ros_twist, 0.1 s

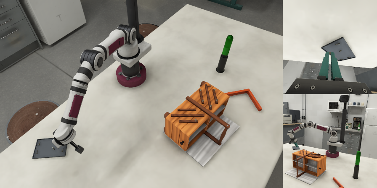R 38 -515 46, -54 -1 -84, 4 -100 -1, 6. Camera 645 -603 921, -44 45 -78, 77 64 -6

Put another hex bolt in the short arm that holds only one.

twist: {linear: {x: 0.172, y: 0.033, z: 0.125}, angular: {x: 0.12, y: -0.31, z: 0.29}}
gripper: {position: 0.003}
